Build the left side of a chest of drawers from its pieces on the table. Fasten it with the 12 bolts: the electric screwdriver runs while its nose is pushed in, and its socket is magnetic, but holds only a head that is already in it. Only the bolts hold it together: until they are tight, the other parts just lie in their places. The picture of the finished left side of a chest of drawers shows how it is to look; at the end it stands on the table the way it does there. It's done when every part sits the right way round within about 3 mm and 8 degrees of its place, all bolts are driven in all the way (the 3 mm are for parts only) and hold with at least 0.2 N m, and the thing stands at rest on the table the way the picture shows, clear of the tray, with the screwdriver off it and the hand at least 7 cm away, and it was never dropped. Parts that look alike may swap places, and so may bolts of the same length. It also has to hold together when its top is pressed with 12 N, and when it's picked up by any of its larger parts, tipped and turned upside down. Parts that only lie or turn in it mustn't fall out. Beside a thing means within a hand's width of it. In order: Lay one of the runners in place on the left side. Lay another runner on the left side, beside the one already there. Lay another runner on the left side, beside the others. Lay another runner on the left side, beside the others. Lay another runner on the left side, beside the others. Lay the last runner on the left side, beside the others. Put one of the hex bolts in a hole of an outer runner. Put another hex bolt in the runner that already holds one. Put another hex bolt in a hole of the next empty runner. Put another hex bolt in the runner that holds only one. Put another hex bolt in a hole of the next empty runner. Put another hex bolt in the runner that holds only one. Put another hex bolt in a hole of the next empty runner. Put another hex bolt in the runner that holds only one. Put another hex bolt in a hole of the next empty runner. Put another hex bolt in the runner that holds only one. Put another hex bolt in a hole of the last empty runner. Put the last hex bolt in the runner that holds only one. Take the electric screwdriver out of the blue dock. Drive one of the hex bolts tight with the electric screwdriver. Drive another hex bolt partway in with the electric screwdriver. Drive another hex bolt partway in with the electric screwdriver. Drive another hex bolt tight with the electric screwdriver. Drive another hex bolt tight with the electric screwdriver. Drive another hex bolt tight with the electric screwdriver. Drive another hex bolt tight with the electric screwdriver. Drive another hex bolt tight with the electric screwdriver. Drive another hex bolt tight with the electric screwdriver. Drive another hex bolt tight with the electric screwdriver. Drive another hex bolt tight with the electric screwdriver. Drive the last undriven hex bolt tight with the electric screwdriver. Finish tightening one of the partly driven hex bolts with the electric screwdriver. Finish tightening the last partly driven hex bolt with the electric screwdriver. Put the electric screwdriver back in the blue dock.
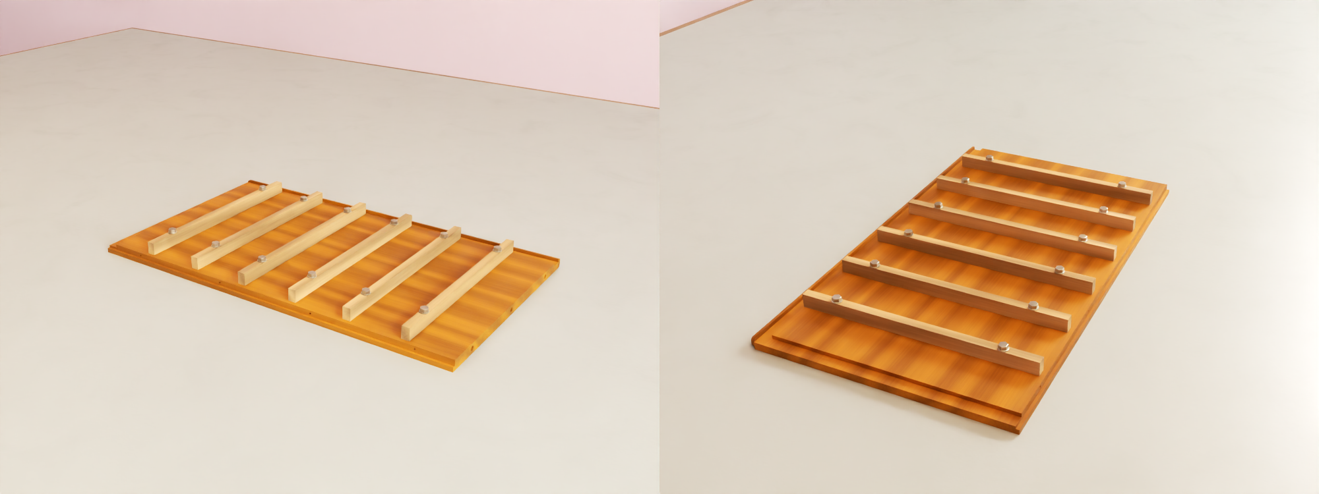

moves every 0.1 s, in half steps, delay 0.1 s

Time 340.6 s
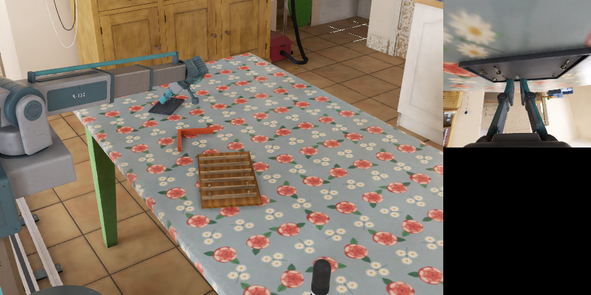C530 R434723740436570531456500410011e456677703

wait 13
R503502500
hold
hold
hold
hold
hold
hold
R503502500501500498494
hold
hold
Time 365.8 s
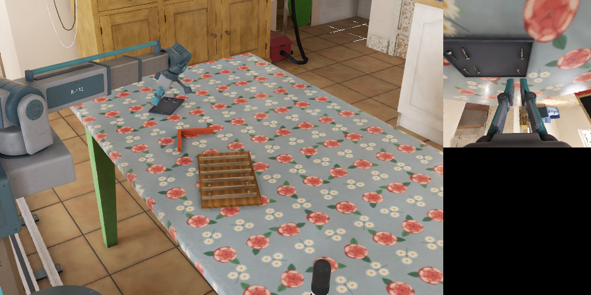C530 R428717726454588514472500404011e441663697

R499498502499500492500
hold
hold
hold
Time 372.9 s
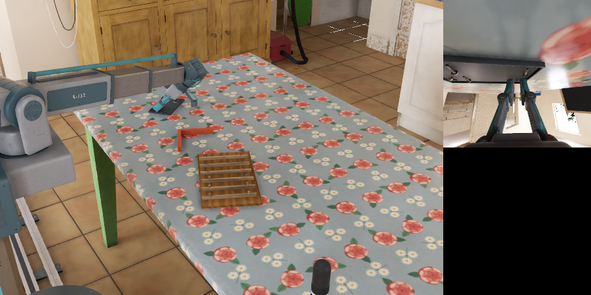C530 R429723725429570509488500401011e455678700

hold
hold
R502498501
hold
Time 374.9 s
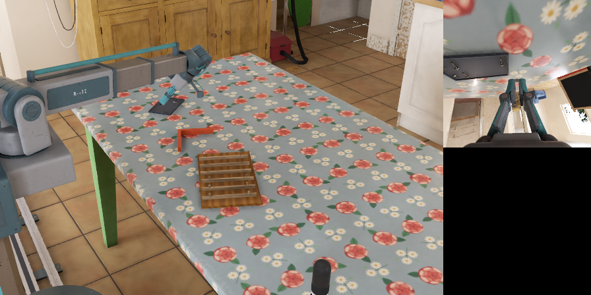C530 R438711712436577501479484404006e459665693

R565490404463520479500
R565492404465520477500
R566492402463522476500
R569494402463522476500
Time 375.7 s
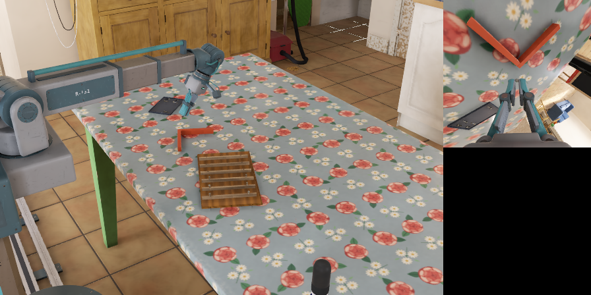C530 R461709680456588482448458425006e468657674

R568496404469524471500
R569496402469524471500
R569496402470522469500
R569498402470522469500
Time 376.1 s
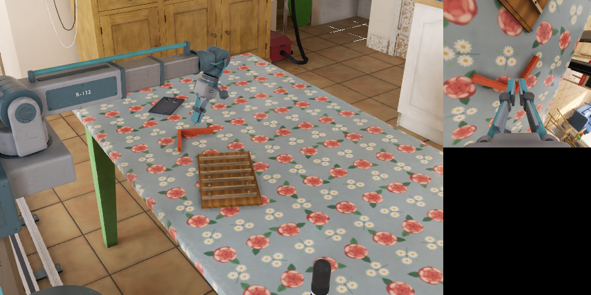C530 R472708664467590472432456441006e472655665

R568498404471524468500
R568498404473524469500
R568498404474524467500
R568498404475522466500
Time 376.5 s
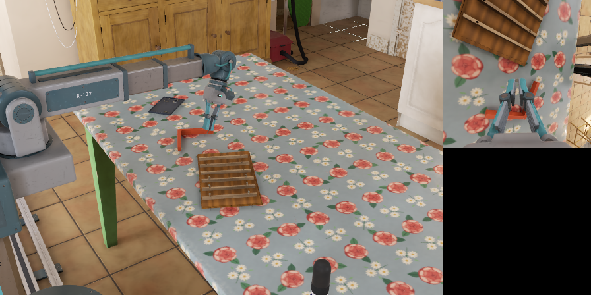C530 R484707647478590461418462458006e476654656

R568500404477522464500
R568502404477522464500
R568504406478522465500
R566506410480520466500
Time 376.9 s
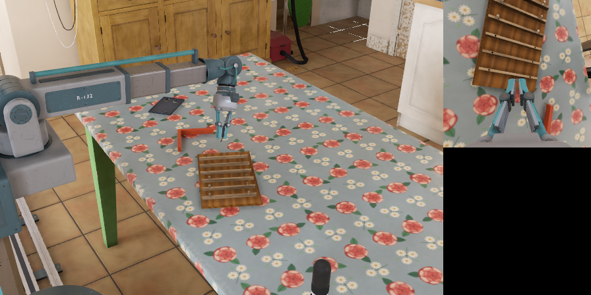C530 R495707631490587452407475474006e480655647

R563510414481518467500
R555514422483516468500
R548518431486516471500
R543526442488512475500
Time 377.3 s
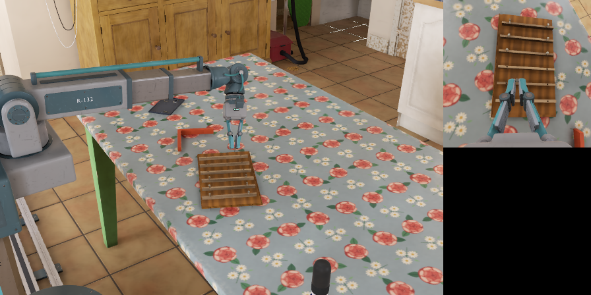C530 R505709617500582443401490487006e484659638

R537532455492510480500
R524540470495506487500
R513542482496504492500
R506538492
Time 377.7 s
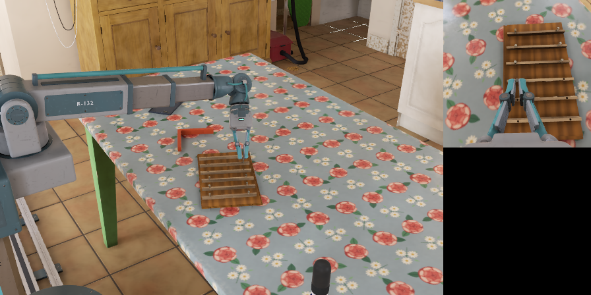C530 R511714609505580440400501493006e486664633

R501528498
R500518500
hold
hold
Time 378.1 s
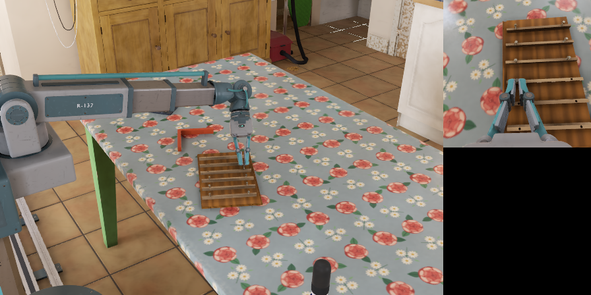C530 R511719609505579439400502493006e486669633

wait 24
R497500500
hold
hold
hold
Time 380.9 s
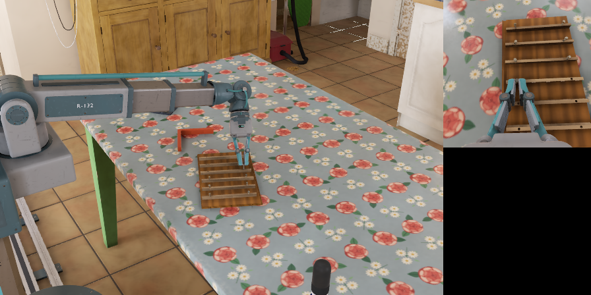C530 R511719609506579439400502493006e486670633

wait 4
R501504498
R501508498
hold
R500504500
hold
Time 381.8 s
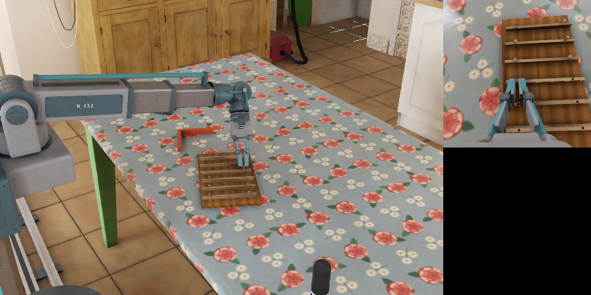C530 R511720609505579439400502493006e486670633

hold
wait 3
R500504500
R502508501502500501500
R502510501
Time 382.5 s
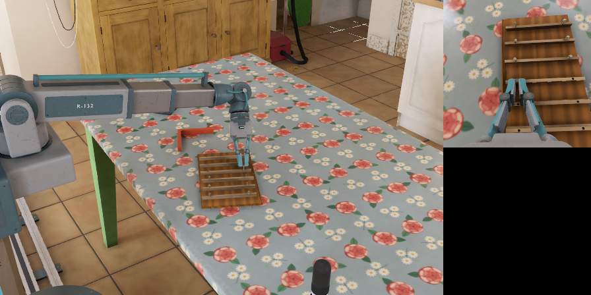C530 R511720609505579439400502493006e486671633

R503508502
R502506501
hold
hold
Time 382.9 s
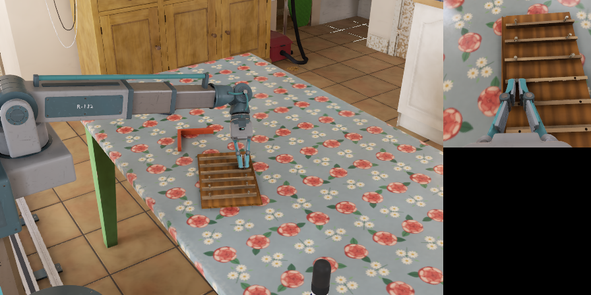C530 R511722609505579440400501493006e487672633

hold
hold
hold
R500500500500500500505
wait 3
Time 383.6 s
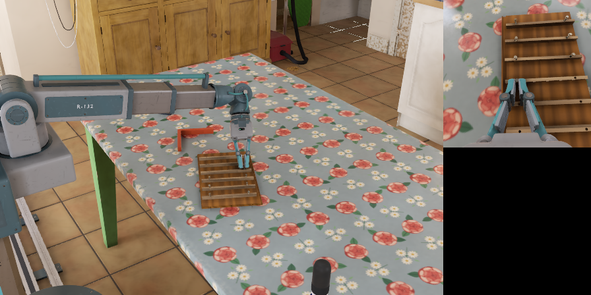C530 R511722609505579439400501493008e487672633

hold
hold
hold
hold
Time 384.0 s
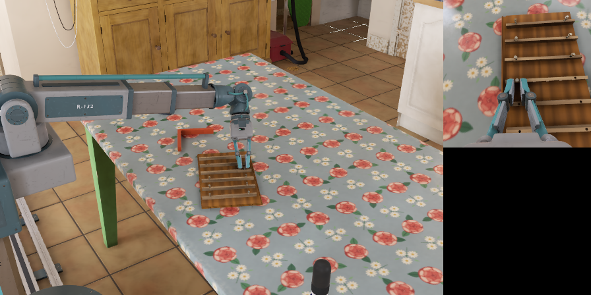C530 R511722609505579439400501493011e487672633

hold
hold
hold
hold
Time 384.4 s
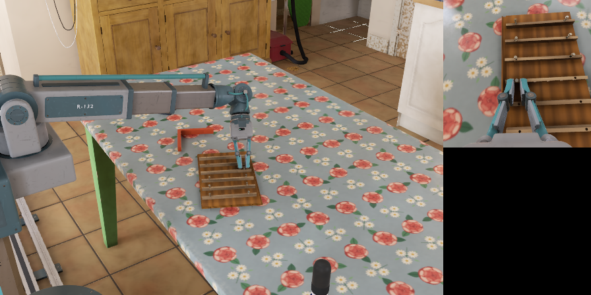C530 R511722609505579439400501493011e487672633

hold
hold
hold
hold
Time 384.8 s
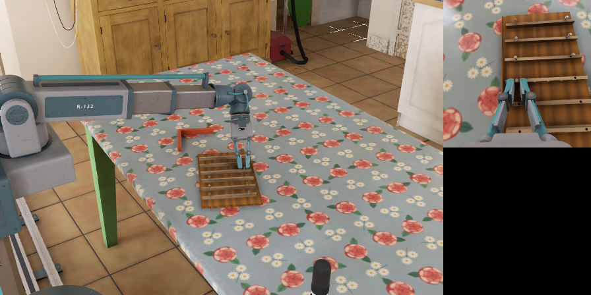C530 R511722609505579439400501493011e487672633

hold
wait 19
R500494500
R500482500
R497466508500502497500
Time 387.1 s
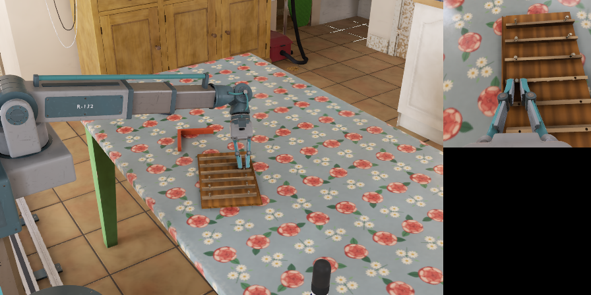C530 R511722609505579439400501493011e487672633

R491454523501506491500
R483452542504512483500
R473460562507518476500
R465470578509524470500
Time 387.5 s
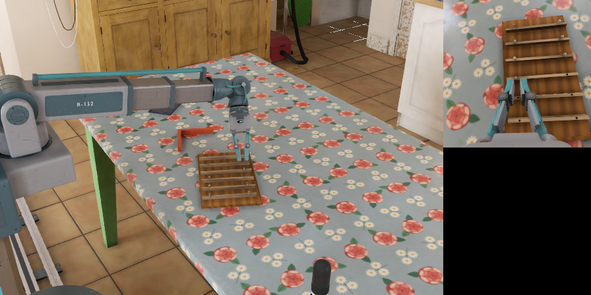C530 R510715612507580440400505496011e485666635

R458480590511526466500
R455486595513528465500
R452490596513530465500
R452494596513530465500
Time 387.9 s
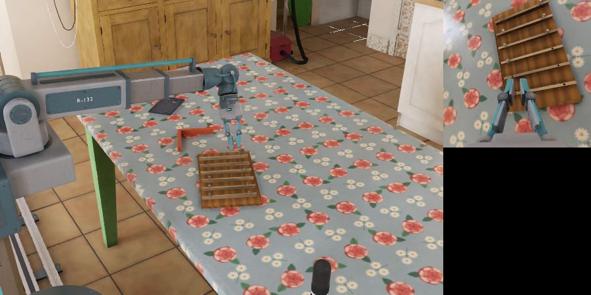C530 R504711626513581443403523511011e476661645

R452496596513530465500
R452498596515530464500
R454500597517530465500
R454502597517530465500
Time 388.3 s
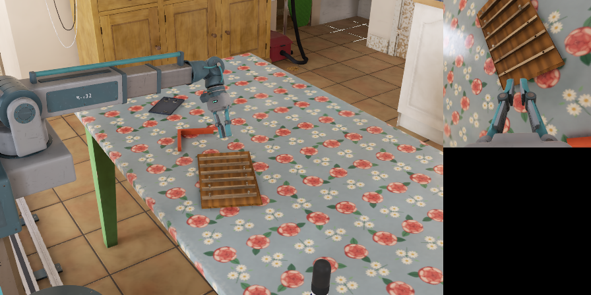C530 R496710642521582446414541529011e465660657

R452502596519530467500
R452500593519530467500
R452500593519530467500
R452500593520530468500
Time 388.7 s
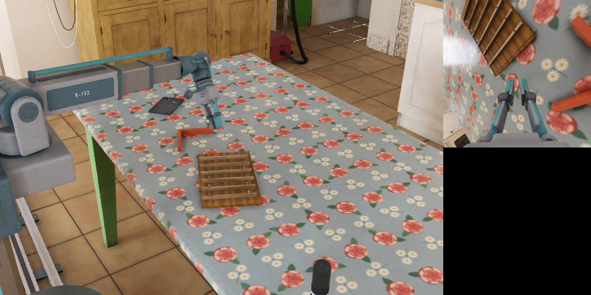C530 R488710659528582450430553547011e455660669

R453500594520530468500
R453500594523528467500
R452500596523528467500
R452500596524530470500
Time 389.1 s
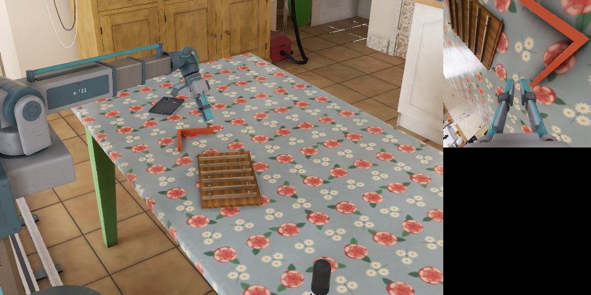C530 R480710674536581454450558564011e445660681

R452500596524530470500
R452500596524530470500
R452500596526528470500
R452500596526528470500
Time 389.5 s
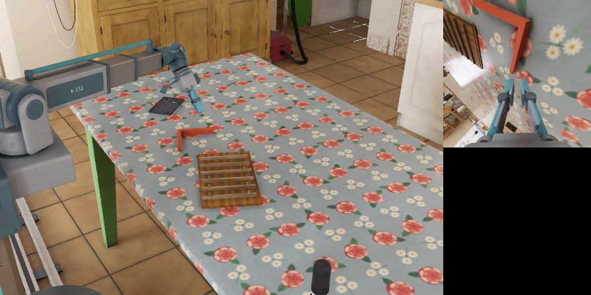C530 R472710690543580458473556578011e435661693

R450500595528528471500
R449502594527528472500
R446502594527528472500
R448504595528528474500
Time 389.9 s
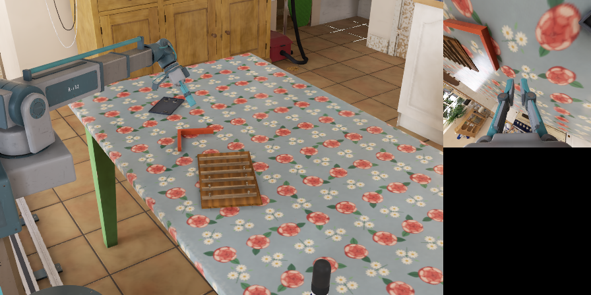C530 R464710706551578463495545589011e425662705

R449504594528528474500
R451506590528526474500
R452508586527524475500
R454510580528522478500
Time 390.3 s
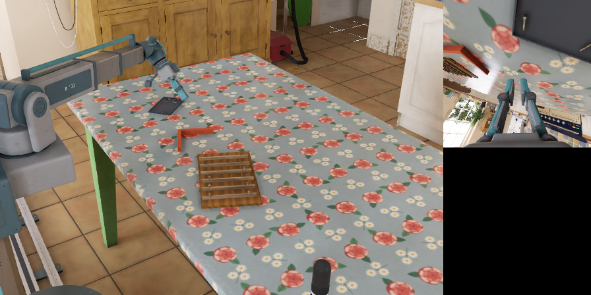C530 R456710722557575467516530594011e414664717

R457514575527520480500
R463518567523518482500
R467522560522516483500
R472528551518514485500
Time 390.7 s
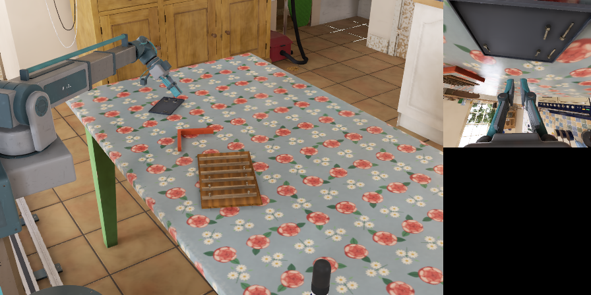C530 R448712735562572470530513595011e406667727

R476536542515512489500
R482540529510508492500
R490542518
R495538507504502498500
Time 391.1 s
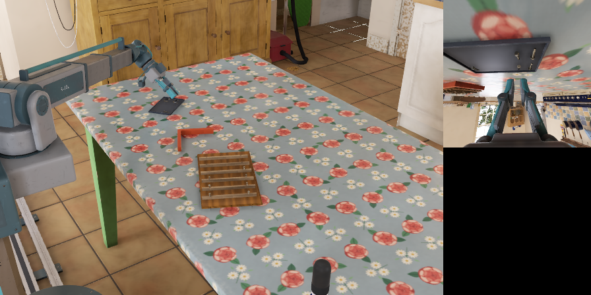C530 R444718742565570472538502593011e401673734

R502530501
R501520498
R501512498
hold
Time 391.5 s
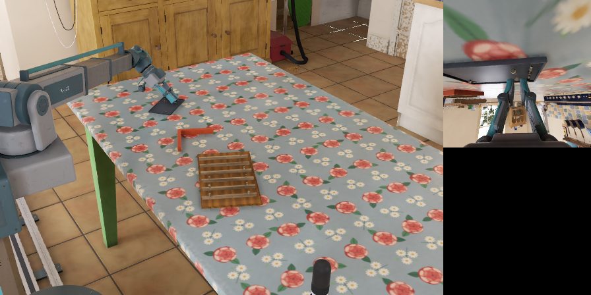C530 R444723743566570473538500592011e400678734

hold
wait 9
R500504500499500502494
hold
hold
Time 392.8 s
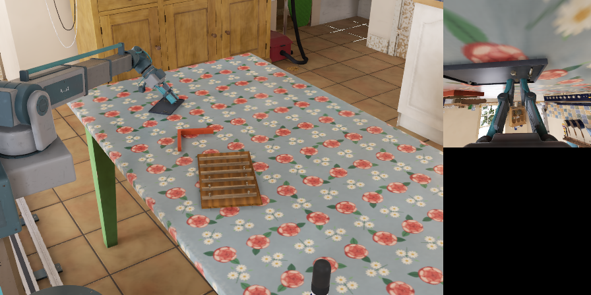C530 R444723743566570473538500592009e400678734

hold
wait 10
R500494500
R501480498
R504462488504502501500
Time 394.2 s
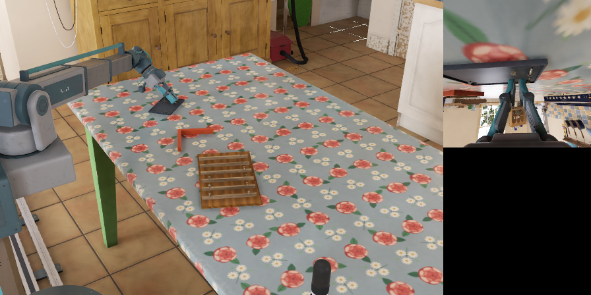C530 R444724743566570473538500592006e400678734

R508446471508502503500
R516444445518506505500
R523448418526510508500
R528458395534512511500
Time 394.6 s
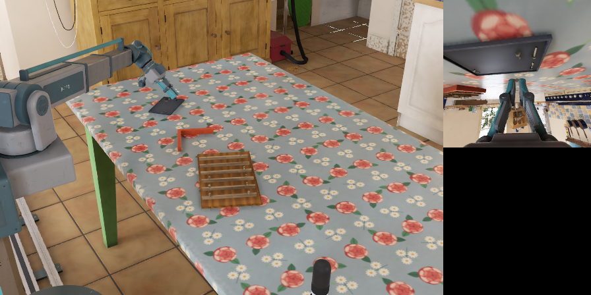C530 R445716739564572475540497592006e402670729

R531468380537514514500
R533478374538516515500
R533486374537518516500
R531490375539518518500
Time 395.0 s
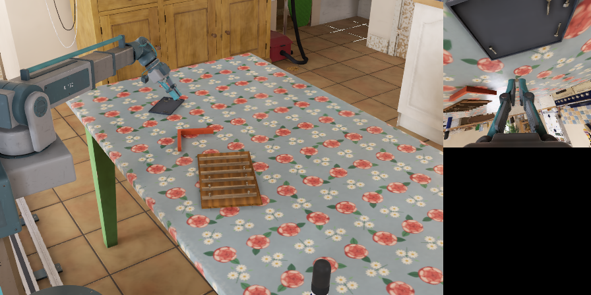C530 R450710721557581485547482586006e409661705

R530494374538518519500
R533496374538518519500
R535494373535520520500
R538494373535520520500
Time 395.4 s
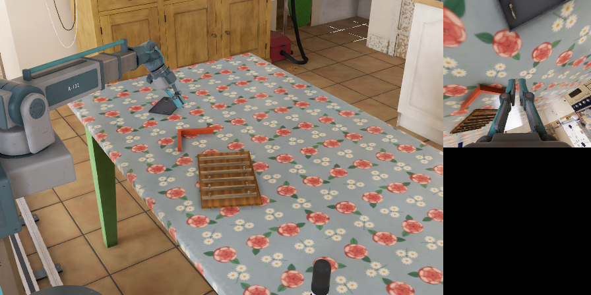C530 R455709700547588499558470575006e417656678

R535492373534520521500
R534494372535520523500
R532494371534520524500
R535494370533520523500
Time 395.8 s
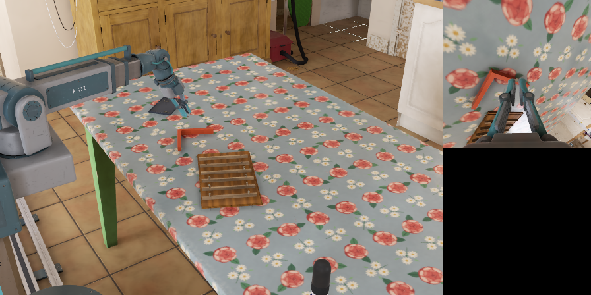C530 R461708679536592512571464561006e425653651

R537494372532522525500
R538496373530522526500
R538496373530520526500
R535496373529520528500
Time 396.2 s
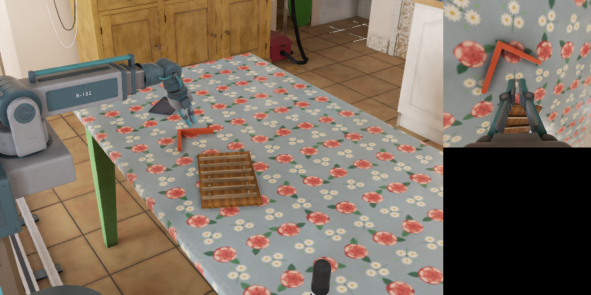C530 R467707657525593526582465545006e433652626

R534498375529520528500
R534500375528520530500
R537500374527520531500
R537502374525518530500
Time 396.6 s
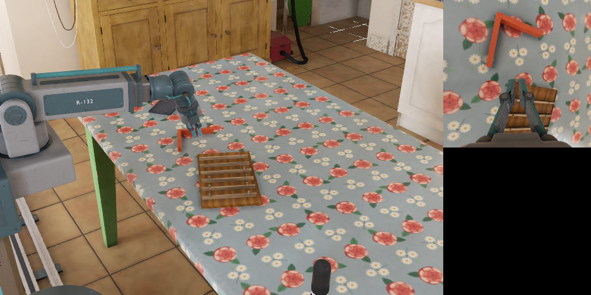C530 R473707636514591540592473530006e442653603

R535504378523518531500
R531510387521516529500
R527516399519514528500
R524524414517512524500
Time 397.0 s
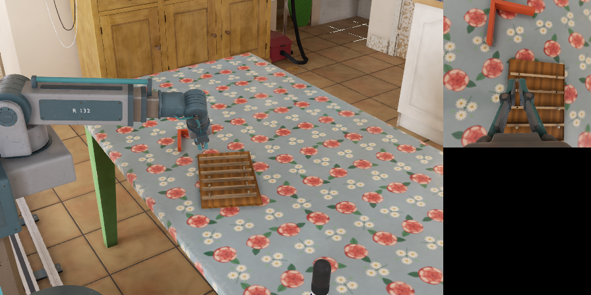C530 R479708615503585552598486517006e453656582

R522532427513510519500
R516538445510508514500
R511542464505504511500
R507540480
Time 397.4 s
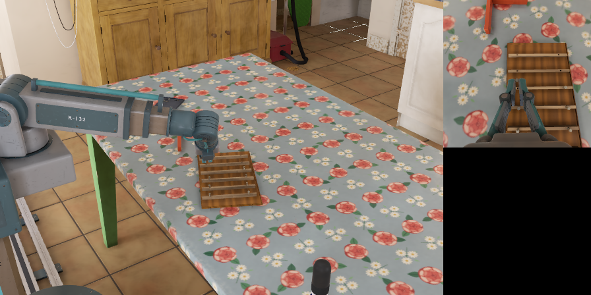C530 R482712602496580560599497510006e460662568

R503536492
R500526497
R498514499500502500500
hold
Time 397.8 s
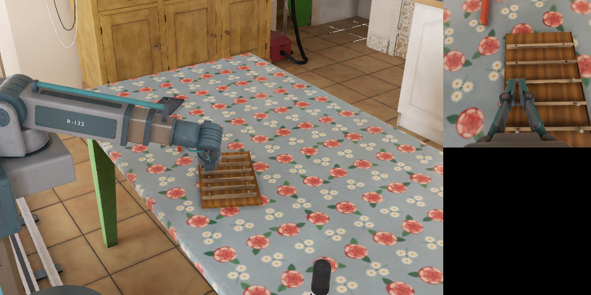C530 R483719600494579561600500509006e462668565

hold
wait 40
R502500501
hold
hold
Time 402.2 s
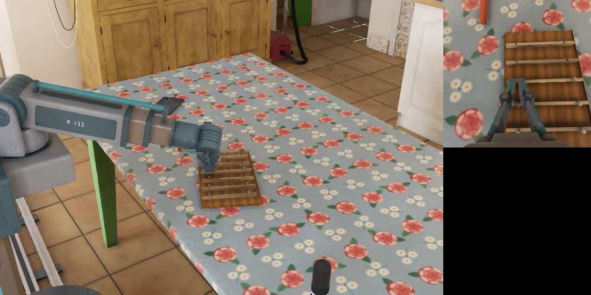C530 R483719600495579561600500508006e461668565

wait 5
R501502498
R501504498
R501508498
hold
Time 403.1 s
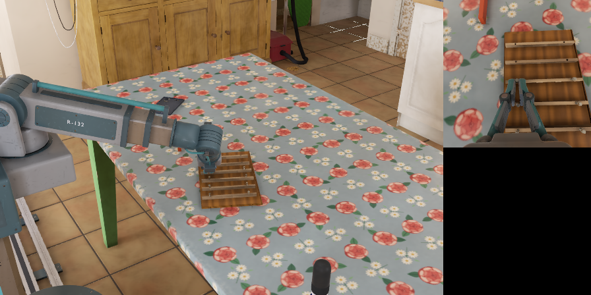C530 R483720600495579561600500508006e462669565

hold
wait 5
R500504500
R500508500
R500510500
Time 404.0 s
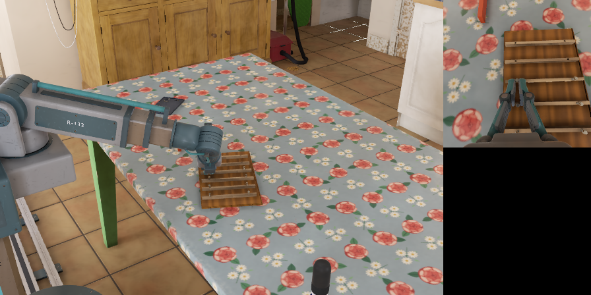C530 R483720600495579561600500508006e462669565

R500508500
hold
R500502500
hold
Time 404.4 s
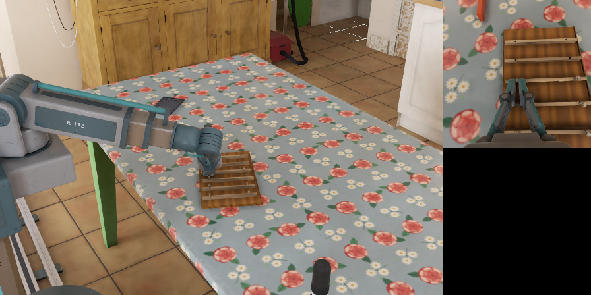C530 R483722600495579561600500508006e462670565

hold
hold
hold
R500500500502500501505
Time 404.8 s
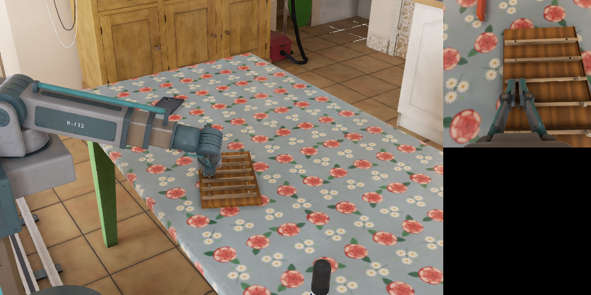C530 R483722600495579561600500508006e462671565

hold
hold
hold
hold
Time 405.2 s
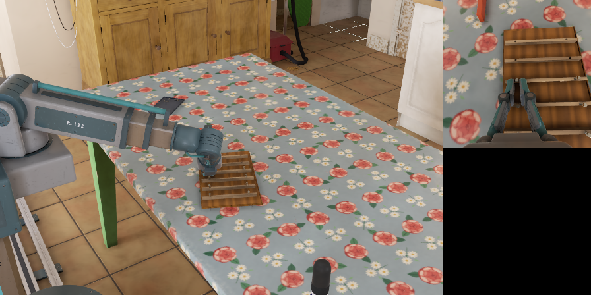C530 R483722600495579561600500508012e462671565

hold
hold
hold
hold
